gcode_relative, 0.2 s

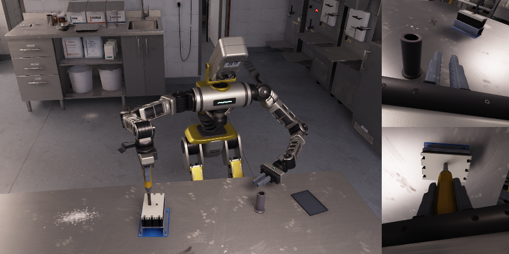R 484 -454 1005, 1 0 -100, -100 -4 -1, 28. L 457 45 848, 36 -92 -14, -93 -36 0, 15. Base. Camera 1625 -582 1864, -84 23 -49, 26 97 0

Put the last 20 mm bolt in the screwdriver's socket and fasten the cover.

T1 G91 G1 X-0.8 Y0.0 Z7.0 A0.0 B0.0 C0.0 S0.0
